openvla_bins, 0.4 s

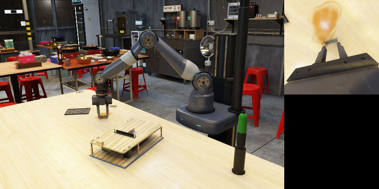R -225 121 1511, 2 96 29, 99 -5 10, 37. Base. Camera 1332, -3 -96 -29

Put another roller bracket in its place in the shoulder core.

127 121 133 128 128 128 143 128 128 128
